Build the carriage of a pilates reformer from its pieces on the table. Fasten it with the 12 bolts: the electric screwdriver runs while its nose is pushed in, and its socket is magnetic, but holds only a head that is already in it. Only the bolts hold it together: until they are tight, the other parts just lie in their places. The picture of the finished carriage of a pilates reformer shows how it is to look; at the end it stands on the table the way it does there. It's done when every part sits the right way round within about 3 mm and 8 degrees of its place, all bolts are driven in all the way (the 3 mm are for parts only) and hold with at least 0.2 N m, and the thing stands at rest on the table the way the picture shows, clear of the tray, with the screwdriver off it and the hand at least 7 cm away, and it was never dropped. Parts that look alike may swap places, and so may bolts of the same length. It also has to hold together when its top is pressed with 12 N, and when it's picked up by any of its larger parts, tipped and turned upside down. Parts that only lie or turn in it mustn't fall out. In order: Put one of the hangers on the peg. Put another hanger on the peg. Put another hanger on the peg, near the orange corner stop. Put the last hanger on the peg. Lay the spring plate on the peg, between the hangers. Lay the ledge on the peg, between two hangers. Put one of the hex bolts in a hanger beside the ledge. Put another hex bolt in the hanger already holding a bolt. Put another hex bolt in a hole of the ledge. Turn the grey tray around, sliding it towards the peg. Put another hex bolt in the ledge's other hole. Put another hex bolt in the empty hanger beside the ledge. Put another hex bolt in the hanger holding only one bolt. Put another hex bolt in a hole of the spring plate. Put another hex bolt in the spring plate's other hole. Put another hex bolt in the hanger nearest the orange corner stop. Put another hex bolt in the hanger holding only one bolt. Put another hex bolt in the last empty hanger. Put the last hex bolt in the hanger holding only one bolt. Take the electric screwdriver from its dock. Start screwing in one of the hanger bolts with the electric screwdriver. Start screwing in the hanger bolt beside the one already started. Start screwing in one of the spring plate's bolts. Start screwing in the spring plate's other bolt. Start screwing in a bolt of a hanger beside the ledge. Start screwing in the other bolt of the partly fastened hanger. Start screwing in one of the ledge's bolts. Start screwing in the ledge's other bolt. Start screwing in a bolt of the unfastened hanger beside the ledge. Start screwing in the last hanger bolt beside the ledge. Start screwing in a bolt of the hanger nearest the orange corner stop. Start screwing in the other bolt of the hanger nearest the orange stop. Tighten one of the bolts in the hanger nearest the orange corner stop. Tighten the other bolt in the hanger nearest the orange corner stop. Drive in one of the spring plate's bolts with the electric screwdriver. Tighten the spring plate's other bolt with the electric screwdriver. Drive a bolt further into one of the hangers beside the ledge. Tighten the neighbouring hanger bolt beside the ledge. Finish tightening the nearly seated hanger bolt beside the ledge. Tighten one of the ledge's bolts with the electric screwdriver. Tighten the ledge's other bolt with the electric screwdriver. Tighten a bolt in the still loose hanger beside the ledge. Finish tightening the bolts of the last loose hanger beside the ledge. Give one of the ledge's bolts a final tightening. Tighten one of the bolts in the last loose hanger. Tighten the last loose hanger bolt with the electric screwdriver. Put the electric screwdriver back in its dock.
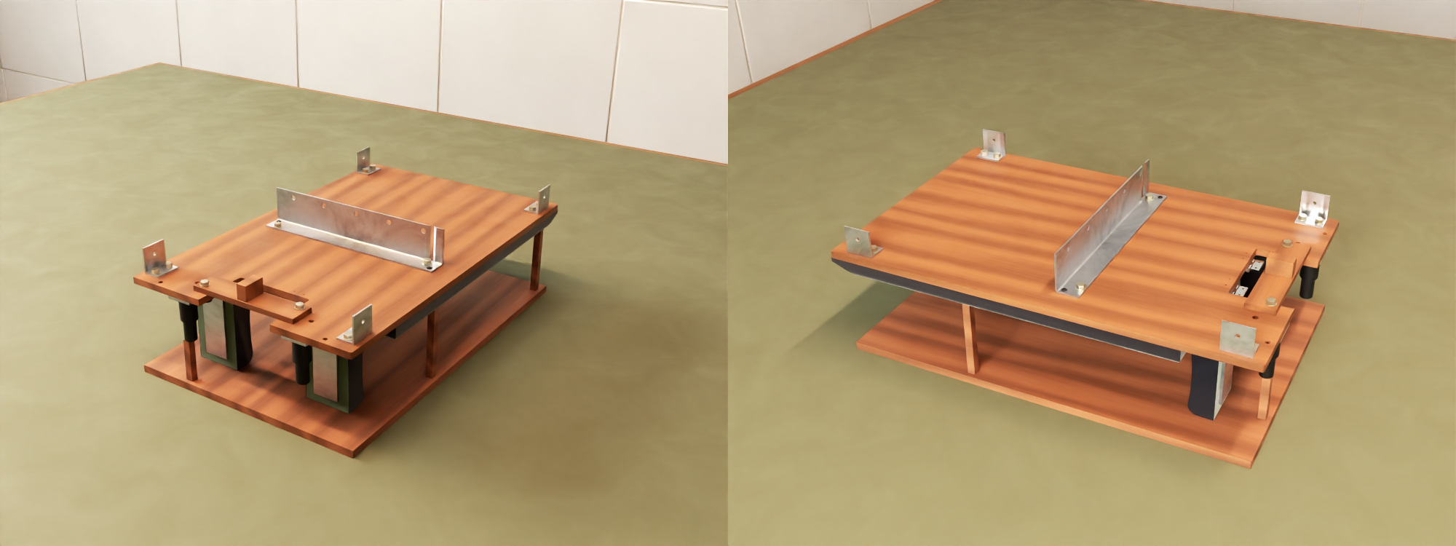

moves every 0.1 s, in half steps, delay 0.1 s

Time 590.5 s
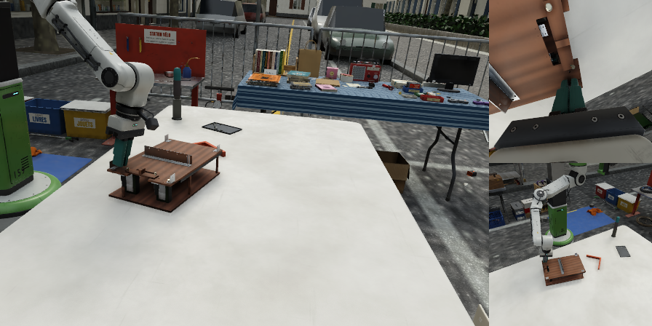C521 R424601501481598492460485410006e374493530

R500498500
hold
hold
hold
hold
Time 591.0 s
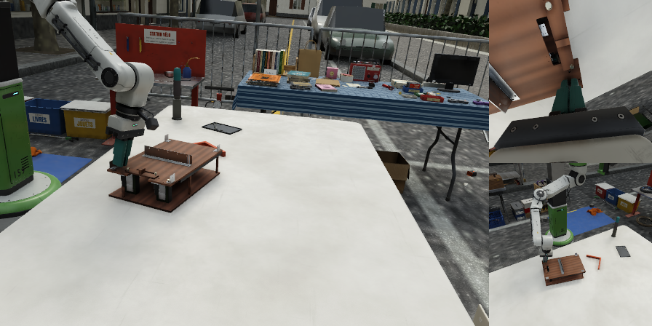C521 R424601501481598492460485410006e374493530

hold
hold
hold
hold
R498502500
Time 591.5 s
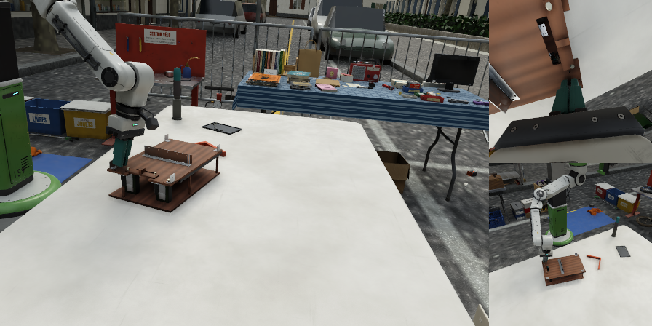C521 R424601501481598492460485410006e374493530

R496502501
hold
R497502504
hold
R498500502
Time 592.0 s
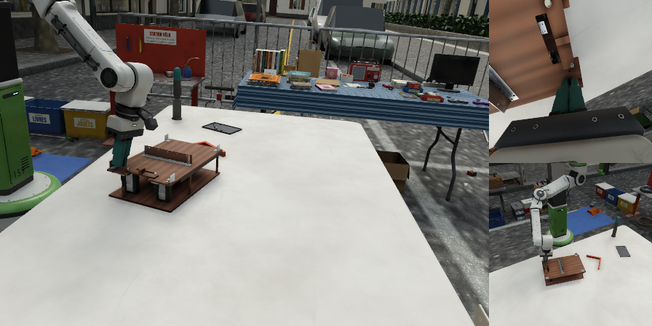C521 R423601501481598492460485410006e373493530

hold
R500500498
R502500498
hold
hold
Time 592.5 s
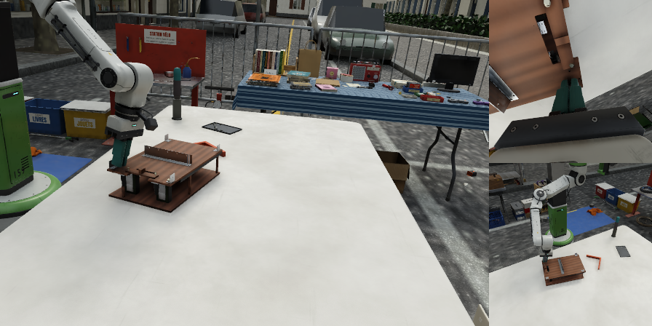C521 R423601501481598492460485410006e373493530

hold
hold
hold
hold
R500500500502500502500
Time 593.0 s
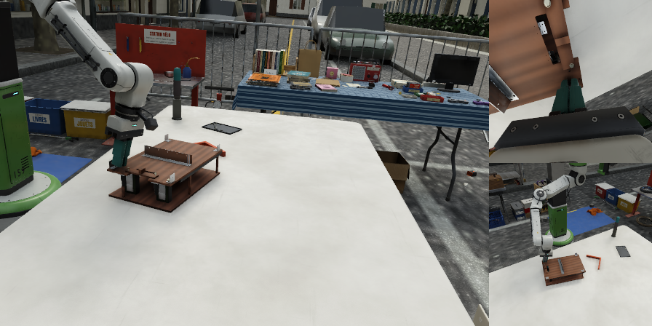C521 R423601501481598492460485410006e373493530

R500500500508500503500
R500502500513500504500
R500504498513502504500
R502502498513500506500
R502502500511500506500
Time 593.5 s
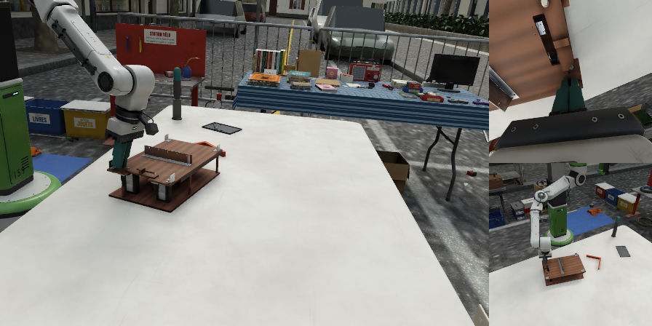C521 R423602501478597501460492409006e375496531

R502502502510500504500
hold
R500500500
hold
hold
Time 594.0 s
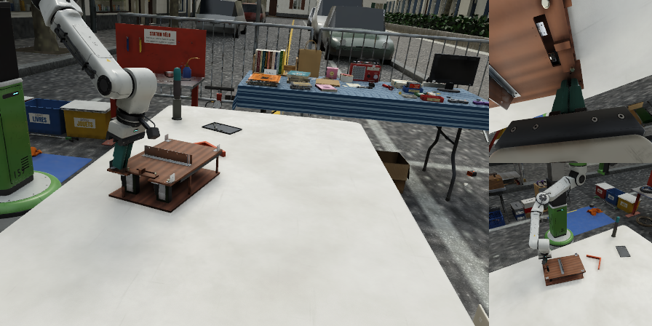C521 R423602501475597507460496408006e379499532

R500500500
hold
hold
hold
hold
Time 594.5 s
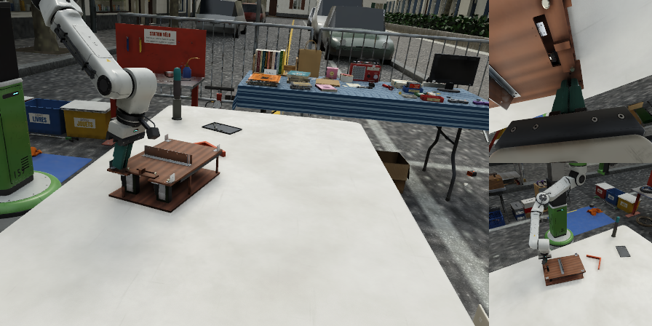C521 R423602501475597507460496408006e379499532

hold
R500500500500500500514
R500500500500500500506
hold
hold
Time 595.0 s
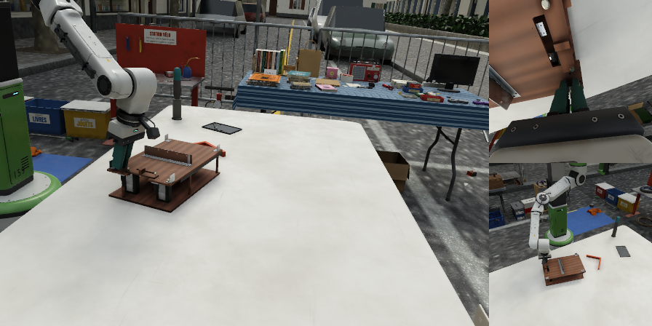C521 R423602501475597507460496408015e379499532

hold
hold
hold
R500498500
R500494500500500500528
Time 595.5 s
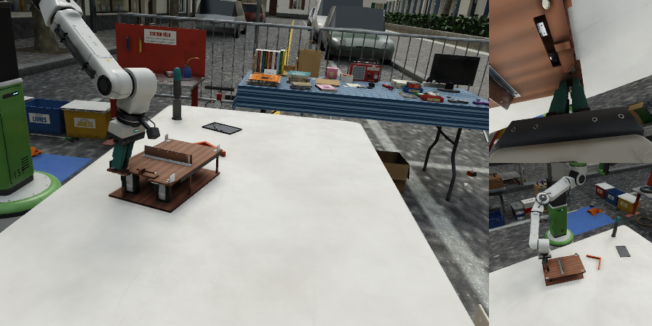C521 R423602501475597507460496408012e379499532

R500486500
R500476500
R500468500
R502464498
R502468500
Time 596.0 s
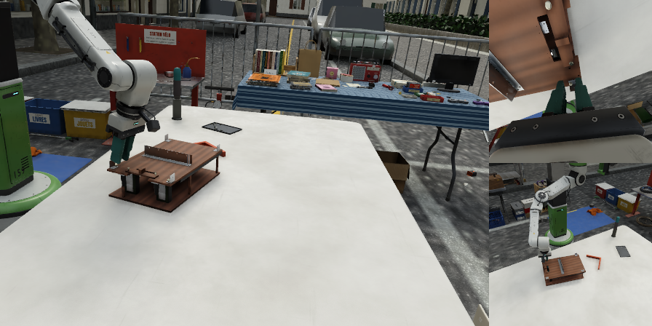C521 R423598501475597506460496408021e377496531

R502474500
R502486500
hold
R500498500
hold
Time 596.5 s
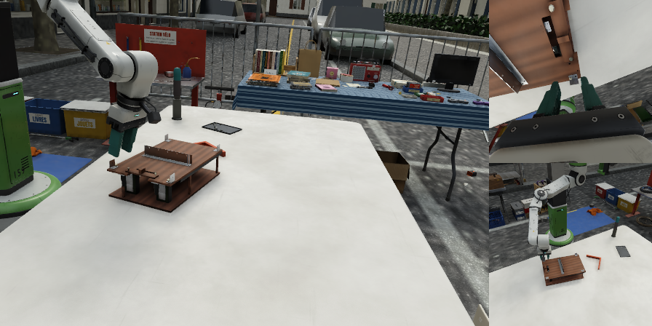C521 R424592501475597507460496408040e376492530

hold
hold
hold
hold
hold
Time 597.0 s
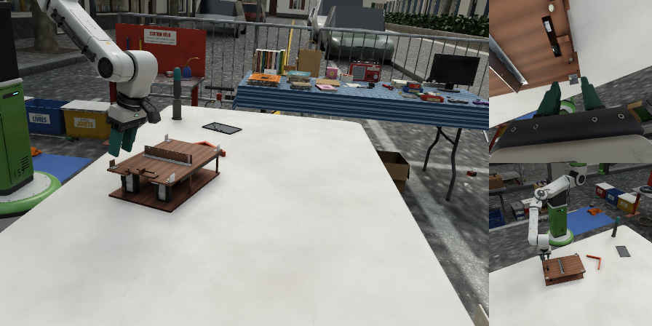C521 R424592501475597507460496408040e376492530

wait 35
R500496500
R500488500
R498478500500498500500
R498468500500494500500
R498468500502486498520
